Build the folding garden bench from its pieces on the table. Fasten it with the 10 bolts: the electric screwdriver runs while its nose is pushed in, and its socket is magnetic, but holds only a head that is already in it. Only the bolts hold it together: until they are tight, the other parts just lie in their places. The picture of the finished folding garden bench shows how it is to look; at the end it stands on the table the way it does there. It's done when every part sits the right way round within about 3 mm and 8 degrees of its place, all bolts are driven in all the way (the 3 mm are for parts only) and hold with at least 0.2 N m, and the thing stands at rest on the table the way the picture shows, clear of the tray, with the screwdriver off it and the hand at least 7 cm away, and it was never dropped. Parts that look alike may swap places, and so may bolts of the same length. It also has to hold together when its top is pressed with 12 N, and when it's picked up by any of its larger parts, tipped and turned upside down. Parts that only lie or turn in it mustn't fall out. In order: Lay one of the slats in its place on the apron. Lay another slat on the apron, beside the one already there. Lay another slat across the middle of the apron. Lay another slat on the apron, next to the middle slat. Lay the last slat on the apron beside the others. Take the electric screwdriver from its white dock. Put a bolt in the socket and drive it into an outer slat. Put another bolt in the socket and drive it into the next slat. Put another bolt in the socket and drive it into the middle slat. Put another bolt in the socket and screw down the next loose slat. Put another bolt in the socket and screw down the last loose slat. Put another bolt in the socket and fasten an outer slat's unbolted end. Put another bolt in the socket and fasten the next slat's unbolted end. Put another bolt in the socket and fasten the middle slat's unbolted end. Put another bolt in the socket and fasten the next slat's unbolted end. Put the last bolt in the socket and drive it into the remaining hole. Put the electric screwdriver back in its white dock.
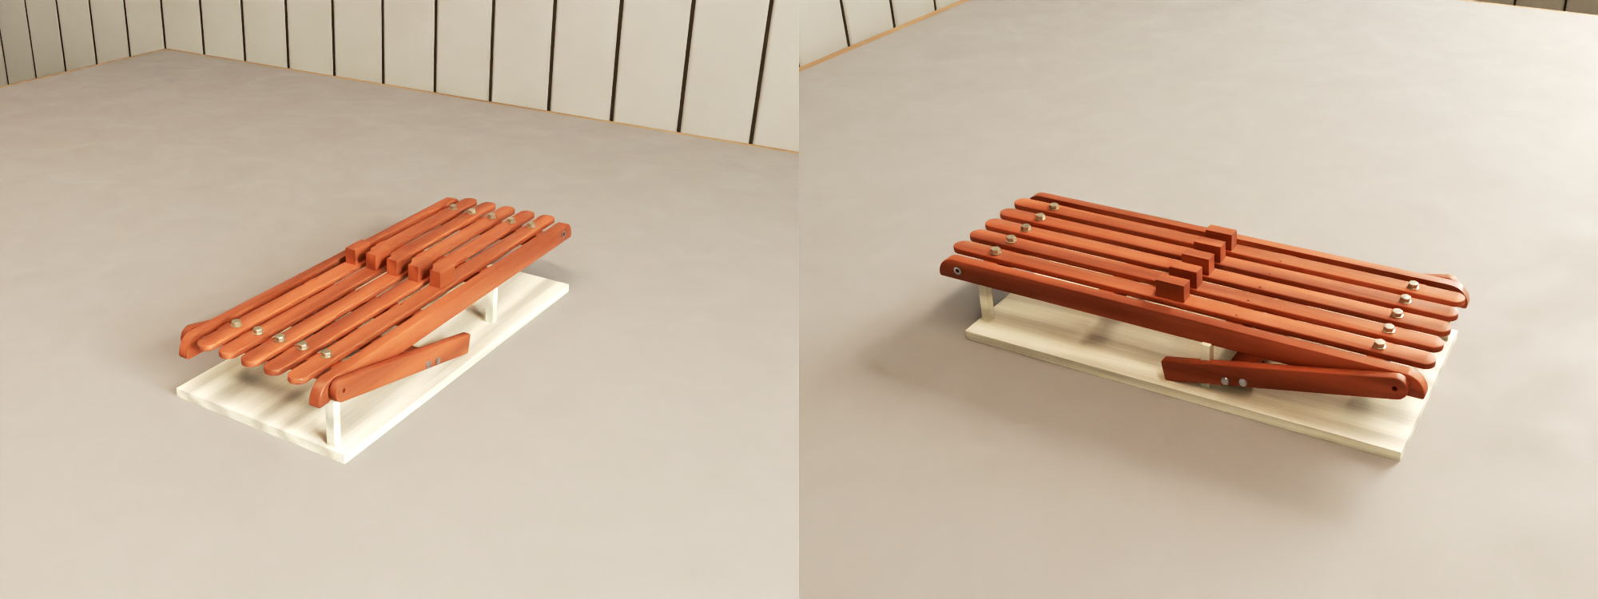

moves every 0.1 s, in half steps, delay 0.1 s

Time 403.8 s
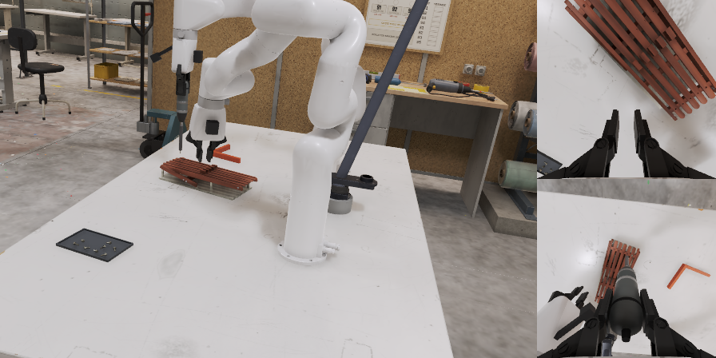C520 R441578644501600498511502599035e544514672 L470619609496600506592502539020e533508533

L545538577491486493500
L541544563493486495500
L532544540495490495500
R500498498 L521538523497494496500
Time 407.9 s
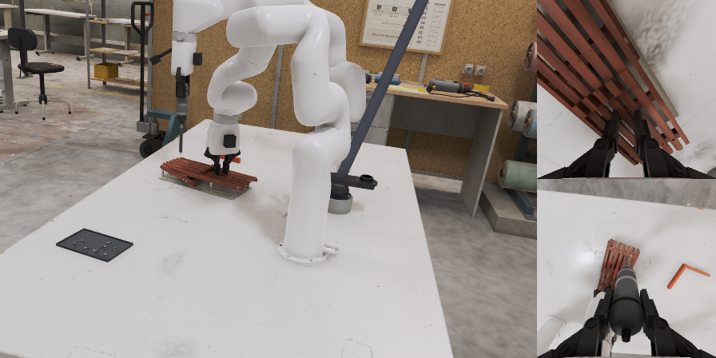C520 R441578644501600499511501599035e544514671 L478633621499600501588500548020e518513544

hold
hold
hold
hold
hold
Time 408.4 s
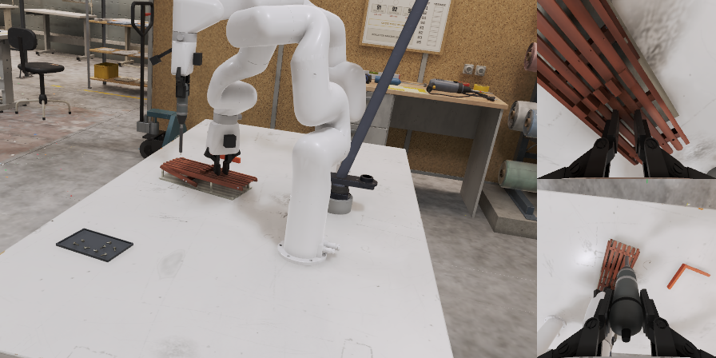C520 R441578644501600499511501599035e544514671 L478633621499600501588500548020e518513544

hold
hold
hold
hold
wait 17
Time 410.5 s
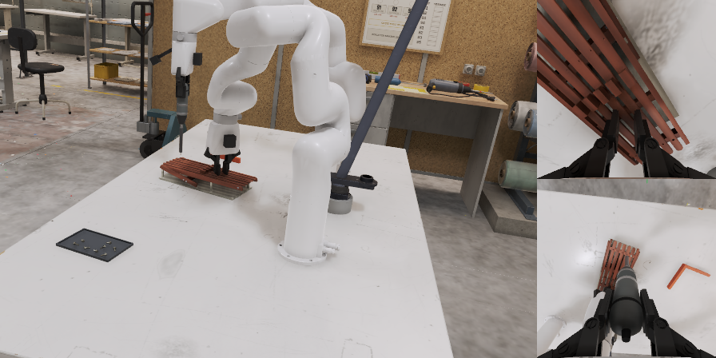C520 R441578644501600499511501599035e544514671 L478633621499600501588500548020e518513544

hold
hold
hold
hold
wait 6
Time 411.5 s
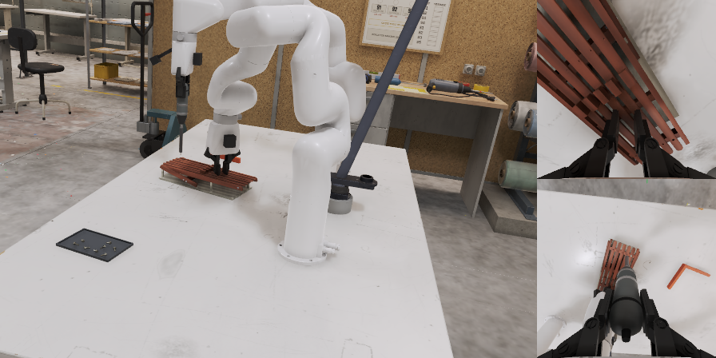C520 R441578644501600499511501599035e544514671 L478633621499600501588500548020e518513544

hold
R500500500
R498510500
R498518500
R500520500
R500514500
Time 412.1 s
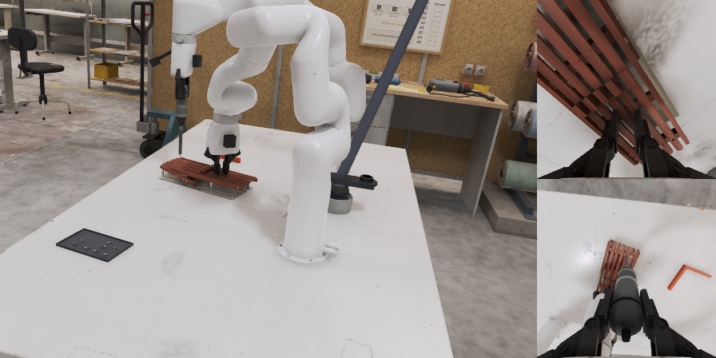C520 R441582644501600499511501599035e544514671 L478633621499600501588500548020e518513544

R500508500
R500506500
R500504500
R500502500
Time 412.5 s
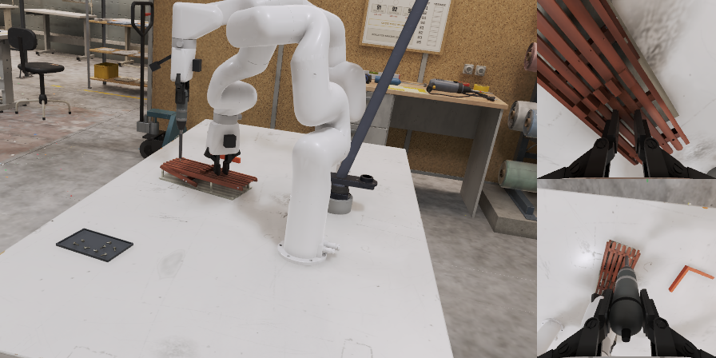C520 R441584644501600499511501599035e544514671 L478633621499600501588500548020e518513544

R500502500
R500500500
hold
R500500500
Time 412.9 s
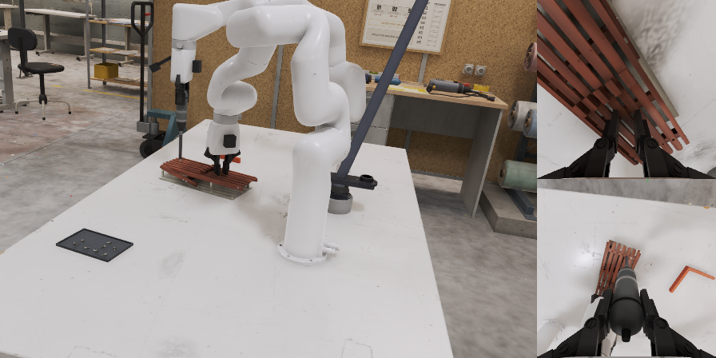C520 R441585644501600499511501599035e544514671 L478633621499600501588500548020e518513544

hold
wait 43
R500500500
R500502500
R500502500
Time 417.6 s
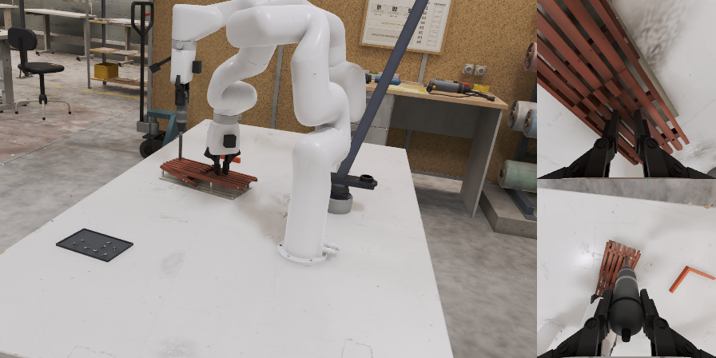C520 R441585644501600499511501599035e544514671 L478633621499600501588500548020e518513544

R500502500
R500500500
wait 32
R500502500
R500506500
R500510500
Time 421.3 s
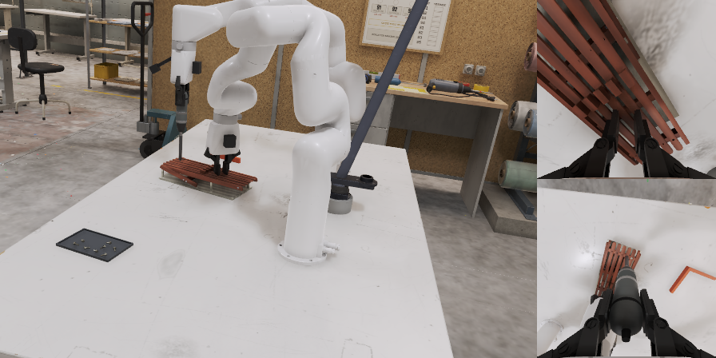C520 R441585644501600499511501599035e544514671 L478633621499600501588500548020e518513544

R500512500
hold
R500510500
hold
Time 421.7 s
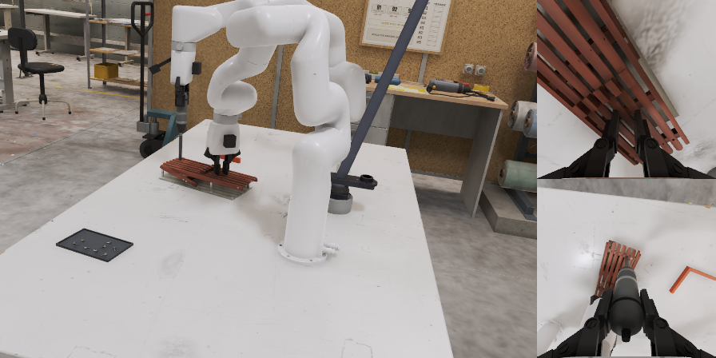C520 R441586644501600499511501599035e543514671 L478633621499600501588500548020e518513544

R502510500
R502510500
hold
hold
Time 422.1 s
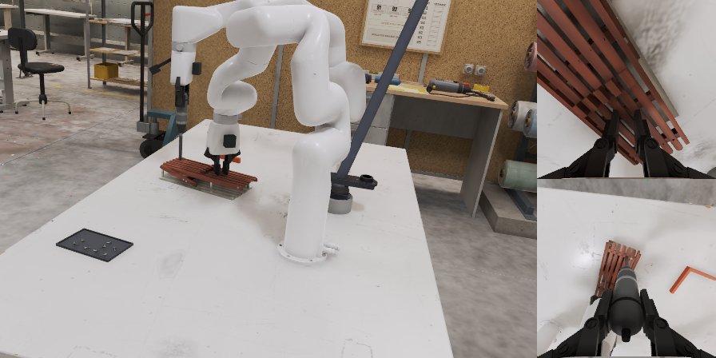C520 R441586644501600499511501599035e544514671 L478633621499600501588500548020e518513544

R500510500
hold
R500510500
hold
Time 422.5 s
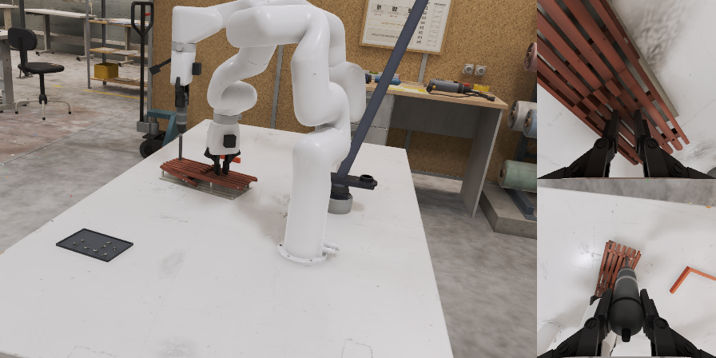C520 R441586644501600499511501599035e543514671 L478633621499600501588500548020e518513544

hold
R502510500
hold
R500510500
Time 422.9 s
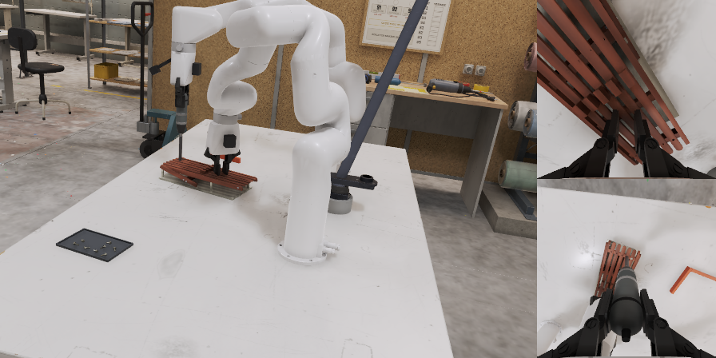C520 R441586644501600499511501599035e544514671 L478633621499600501588500548020e518513544

R500510500
hold
hold
hold
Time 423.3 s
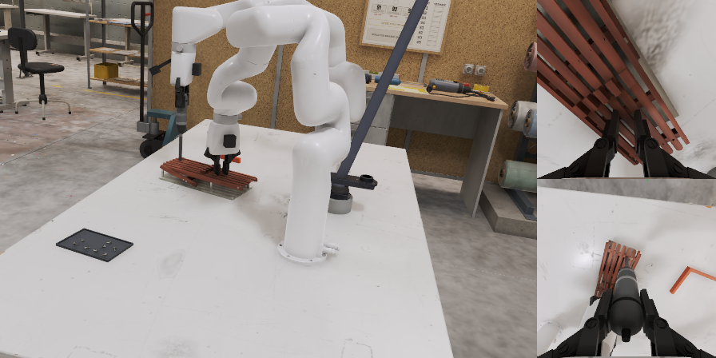C520 R441587644501600499511501599035e544514671 L478633621499600501588500548020e518513544

R500510500
hold
hold
hold
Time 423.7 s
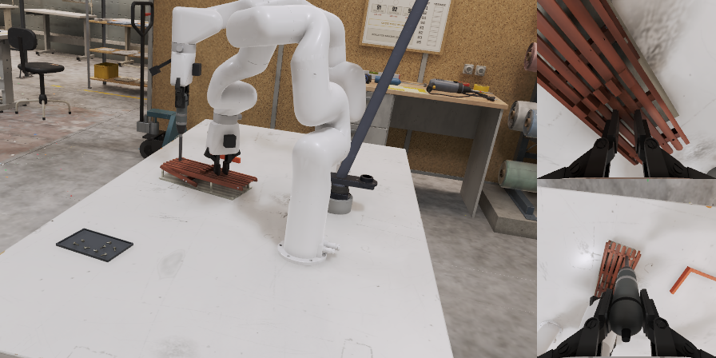C520 R441587644501600499511501599035e543514671 L478633621499600501588500548020e518513544

R500510500
hold
hold
hold
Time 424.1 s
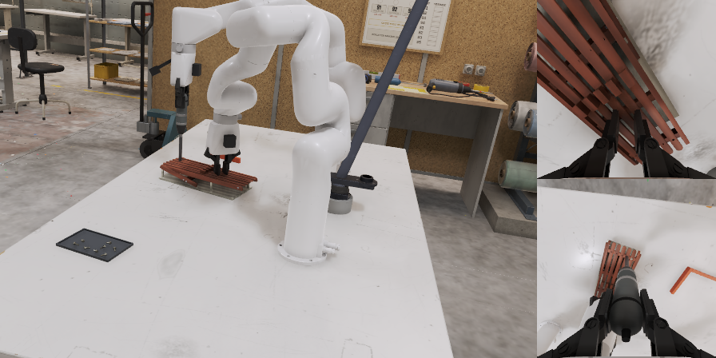C520 R441587644501600499511501599035e543514671 L478633621499600501588500548020e518513544

hold
hold
hold
R502504500
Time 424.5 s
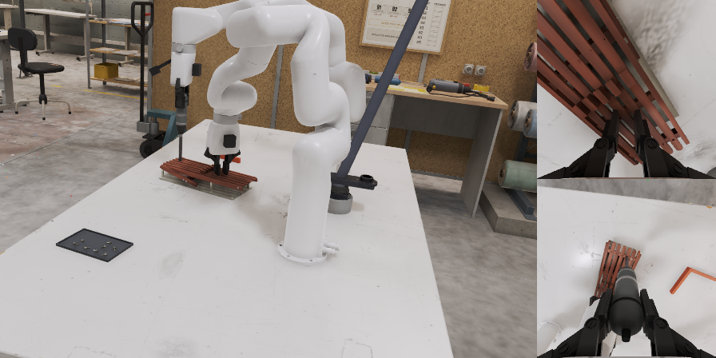C520 R441587644501600499511501599035e543514671 L478633621499600501588500548020e518513544

R502494500
R502494500
R500498500
hold
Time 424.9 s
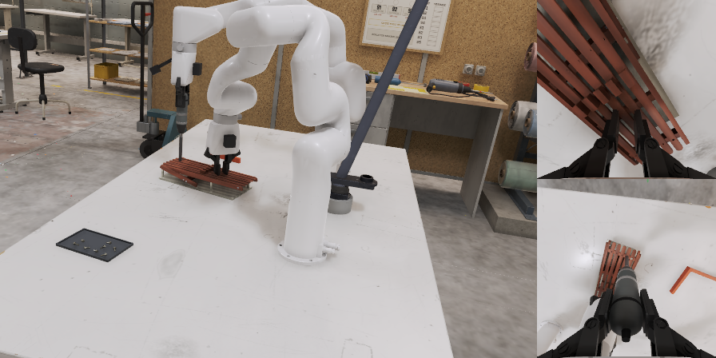C520 R441586644501600499511501599035e544514671 L478633621499600501588500548020e518513544

hold
hold
hold
hold
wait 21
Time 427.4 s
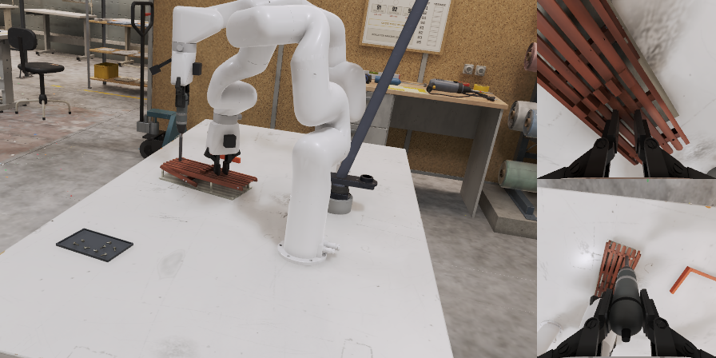C520 R441586644501600499511501599035e544514671 L478633621499600501588500548020e518513544

hold
hold
hold
hold
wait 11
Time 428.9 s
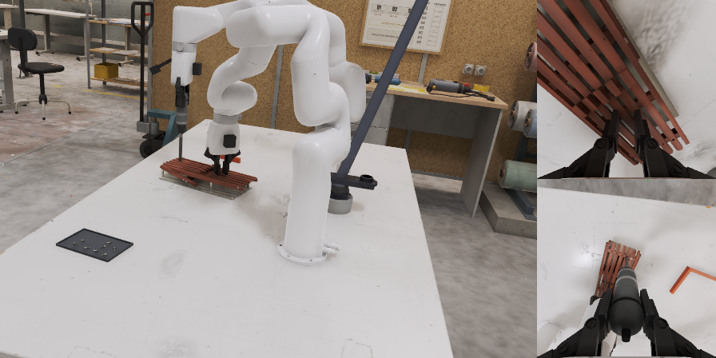C520 R441586644501600499511501599035e544514671 L478633621499600501588500548020e518513544

hold
hold
hold
hold
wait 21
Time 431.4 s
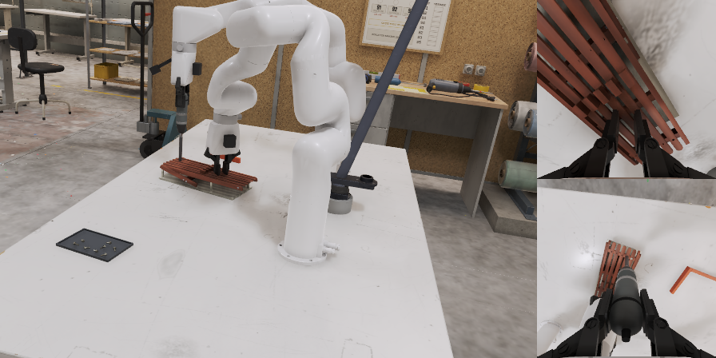C520 R441586644501600499511501599035e544514671 L478633621499600501588500548020e518513544

hold
hold
hold
hold
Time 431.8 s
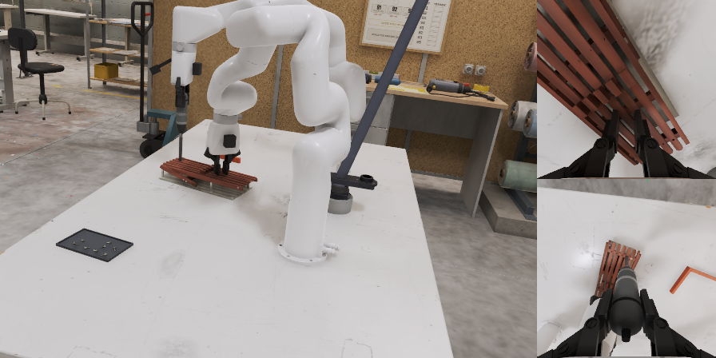C520 R441586644501600499511501599035e544514671 L478633621499600501588500548020e518513544

hold
hold
hold
hold
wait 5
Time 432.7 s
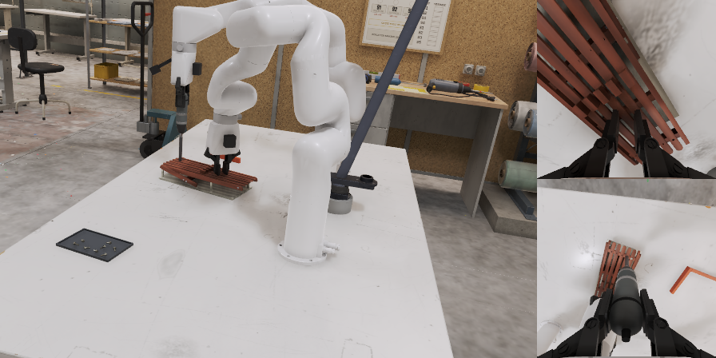C520 R441586644501600499511501599035e544514671 L478633621499600501588500548020e518513544

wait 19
R500494500
R500490500
R500486500 L503512494
L503508494
R500496500 L503498492
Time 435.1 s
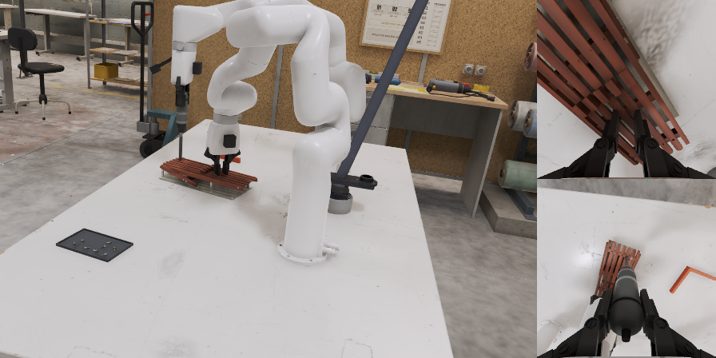C520 R441584644500600499511501599035e544514671 L478633621499600501588500548020e518513544

R500502500 L501484490498498498500
L492464485498492500500
L480448474500484500500
L471452451498478498489
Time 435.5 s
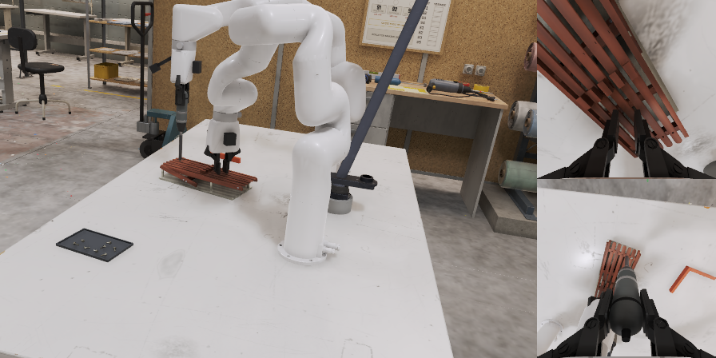C520 R441585644501600499511501599035e544514671 L477628619500600500586501551020e523511540

L460460431495470497500
R500496500 L455470419495466497500
R500492500 L451480408495464495500
R502482498 L451488408497464494500
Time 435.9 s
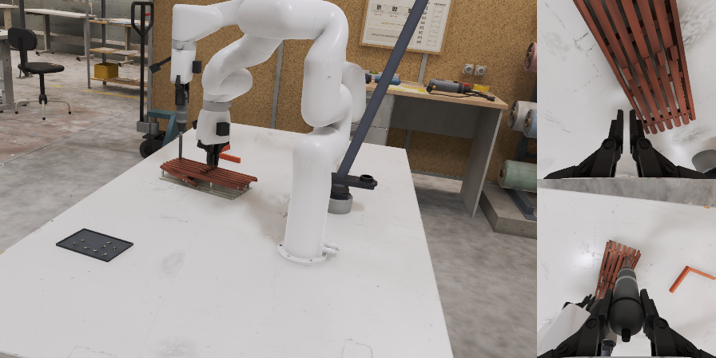C520 R441584644501600499511501599035e544514671 L468620601503600497570500571008e529508534

R503466495496500501500 L451494410497464496500
R506450487492500501500 L449496408495464497500
R515436474484500502500 L449500404495464495500
R526432452478500503500 L449502406497464494500
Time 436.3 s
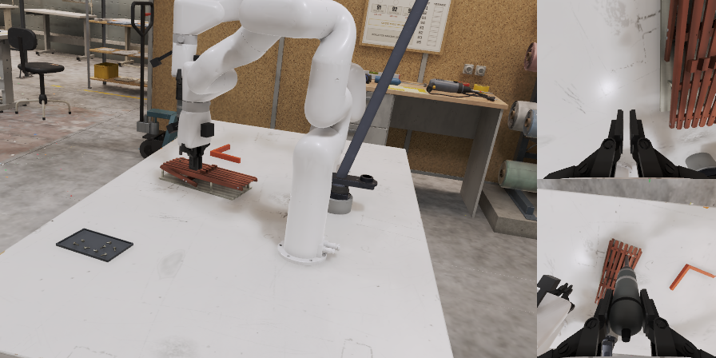C520 R442577642500600495511505599035e546513673 L459619584506600496552500586008e531508531

R536432435472500504500 L449502410497464496500
R544444419468500502500 L447502410497464496500
R547452415468500504500 L447504410497466496500
R548460411466500505500 L449508408497464494500
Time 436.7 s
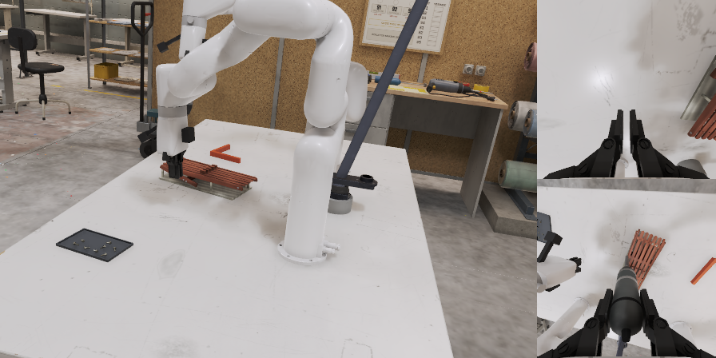C520 R451563625497596472511528595035e554510677 L446620562511599497524500597008e527508529

R550466406466500505500 L449510408499464494500
R548478405466500503500 L447512406499464496500
R547486397466500503500 L447512408499464496500
R543498401468500504500 L447514410499464496500
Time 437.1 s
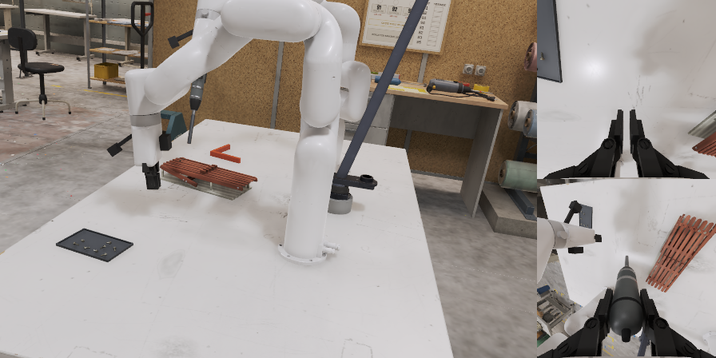C520 R460558607495587452510548587035e561508681 L437622545514599500501500600008e518510527

R533510415472500504500 L448516412501464496500
R519516435478500503500 L450518412501464496500
R508520457486500502500 L451522410501464496500
R503514475492500501500 L452528414501466496500
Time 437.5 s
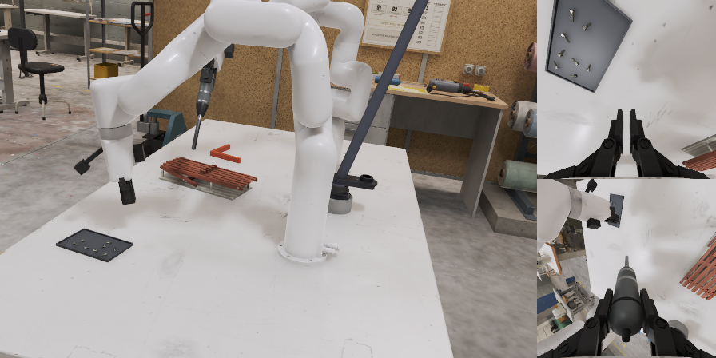C520 R466561590493577437508564577035e563508681 L425626524518598505472500596008e507514524

R500508488 L452536414501464496500
L458542427501468496500
R498498500498500500500 L466546440502472498500
L476546459502480498500
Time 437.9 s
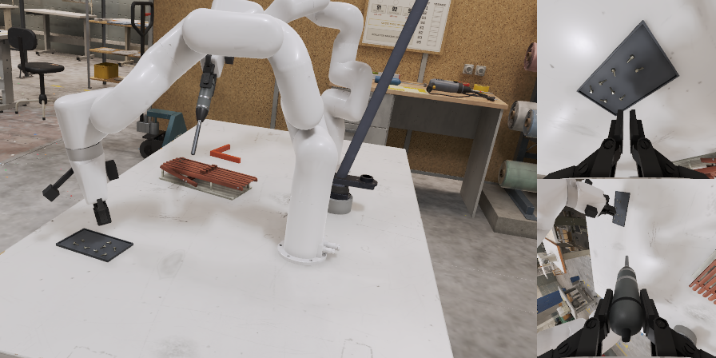C520 R467562588493576436508565576035e563508680 L417633509519598510452500588008e495522519

L485538476500486500500
L492526489500492500500
R500498500 L496514501
L500508500
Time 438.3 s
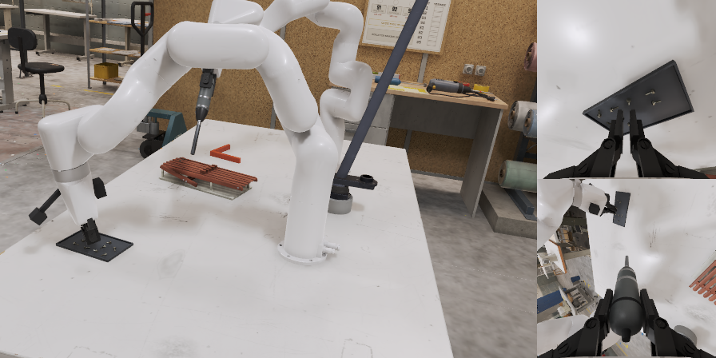C520 R466562588493576435508565576035e562508680 L414641505519597513444500583008e491525518

hold
hold
hold
hold
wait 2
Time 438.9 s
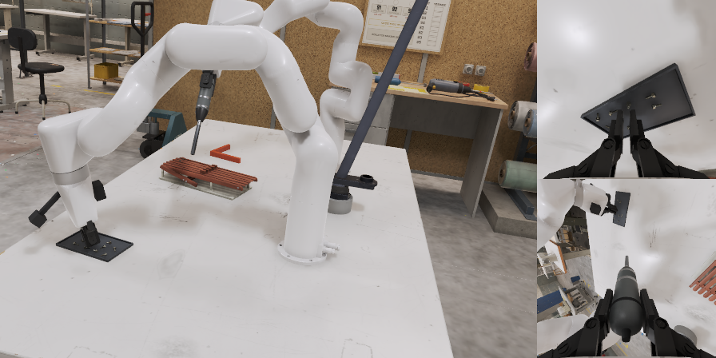C520 R466562588493576435508565576035e562508680 L414641505519597513444500583008e491525518

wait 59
L500500502500502500500
L501502504
L501502506500502500500
L501502504
L500502502
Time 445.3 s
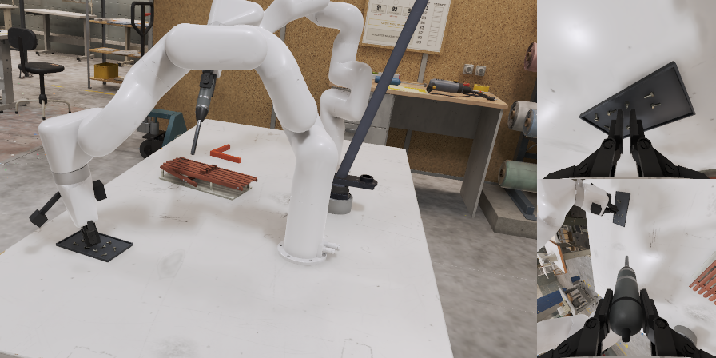C520 R466562588493576435508565576035e562508680 L414641506519597512445500584008e491525518

L500504500
L500508500
L500508500
L500508500
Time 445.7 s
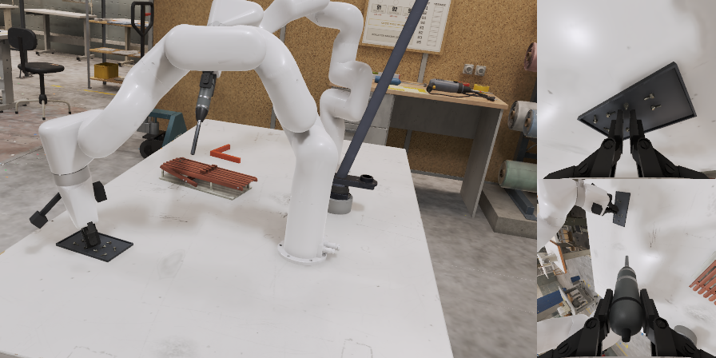C520 R466562588493576435508565576035e562508680 L414643506519597512445500584008e490526518

L500506500
L502506500
hold
L500502500
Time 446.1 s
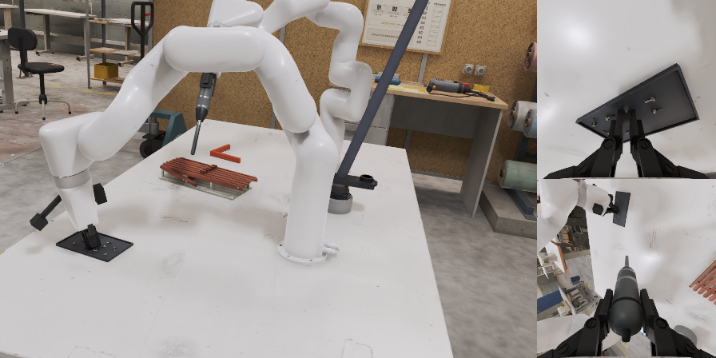C520 R466562588493576435508565576035e562508680 L414644506519597512445500584008e490526518

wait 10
L500502500
hold
hold
hold
L500502500500500500495
hold
hold
hold
hold
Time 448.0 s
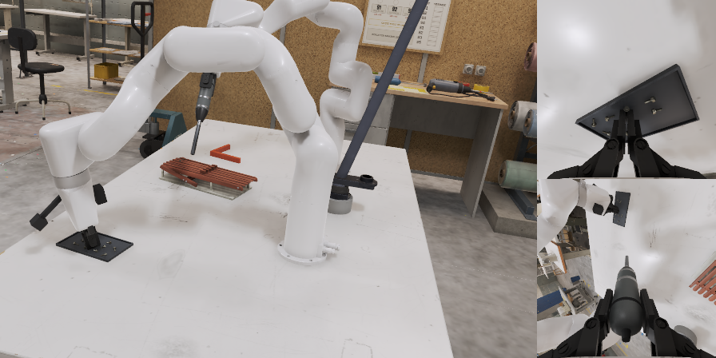C520 R466562588493576435508565576035e562508680 L414644506519597512445500584002e490526518

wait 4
L500500500
L500498500
L500496500
L500492498
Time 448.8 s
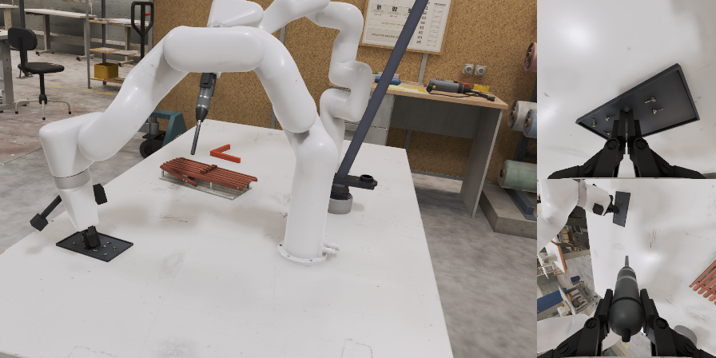C520 R466562588493576435508565576035e562508680 L414644506519597512445500584002e490526518

L498486498
L498486500
L498488500
L500490502
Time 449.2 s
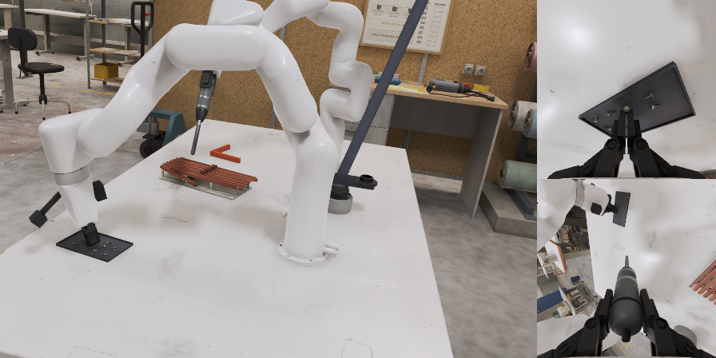C520 R466562588493576435508565576035e562508680 L414641506519597512445500584002e491525518

L500494500
hold
hold
hold
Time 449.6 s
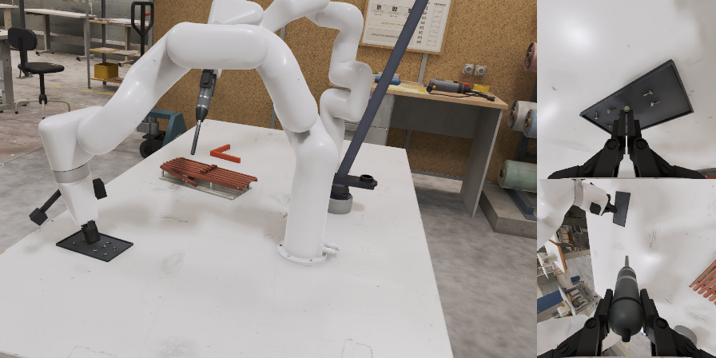C520 R466562588493576435508565576035e562508680 L414640506519597512445500584002e491525518

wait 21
L500496500500502500500
L500494500
L500486502500506502500
L505480503501512504500
L507472505501522508500
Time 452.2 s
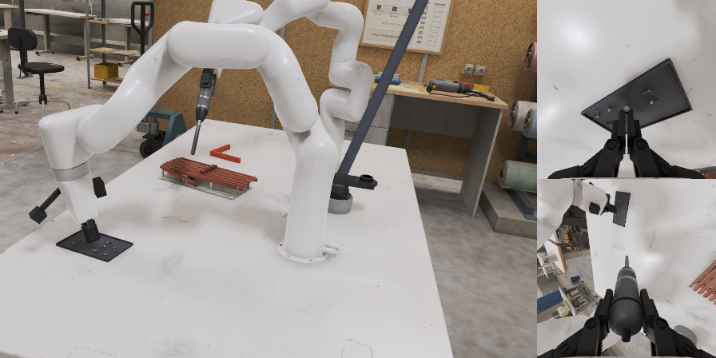C520 R466562588493576435508565576035e562508680 L414639506519598512448499585002e493523519

L509472505501528510500
L513474508502532512500
L518478512504534512500
L518478516504536512500
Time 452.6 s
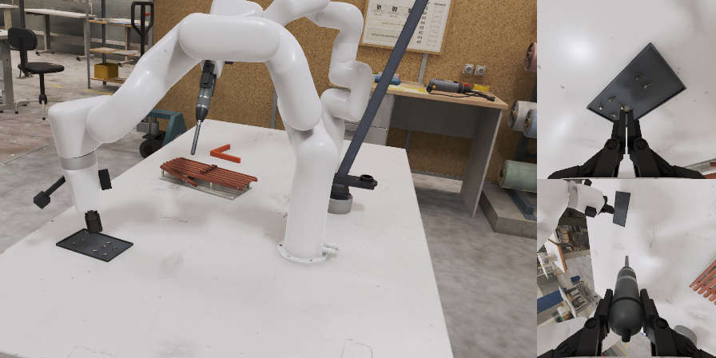C520 R466562588494576435508565576035e562508680 L416633507513599510467495594002e500518519

L520482515504536512500
L521482517506536511500
L521484517508534511500
L523486517508536511500
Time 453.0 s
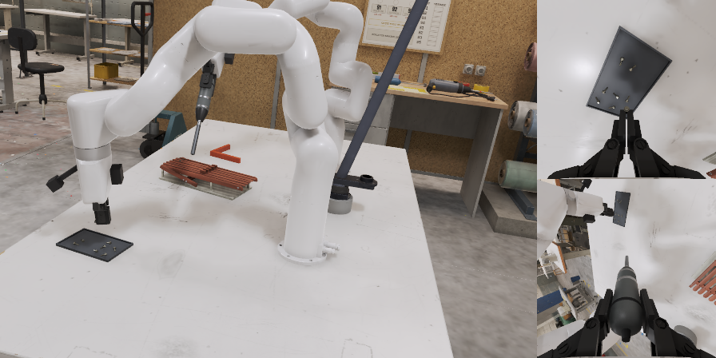C520 R466562588494576435508565576035e562508680 L420629511507599510494490599002e508514520

L523488519507536509500
L523488519507534509500
L523486517509536509500
L524490517511536507500
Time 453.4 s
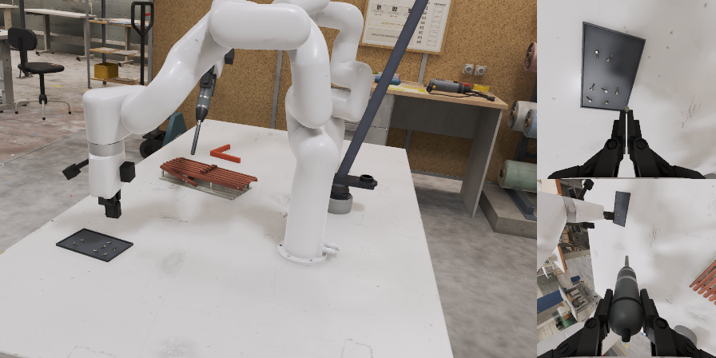C520 R466562588494576435508565576035e562508680 L426626515503599515524485596002e514511520

L527492519511536507500
L525490519511534507500
L525490521511536507500
L523490521511536505500
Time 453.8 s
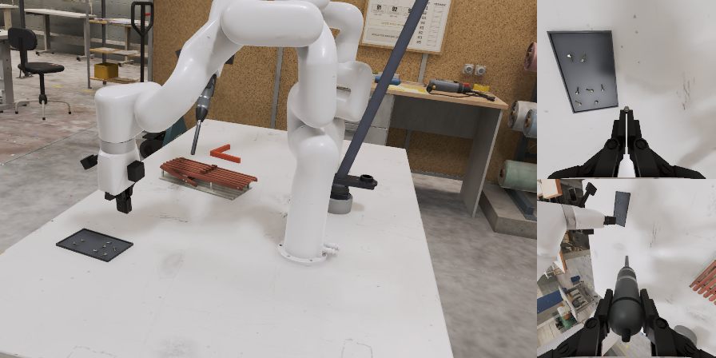C520 R466562588493576435508565576035e562508680 L431624519503597522549479585002e519510521

L523492521513534504500
L523490519513534504500
L527492519512536502500
L525490521512538502500
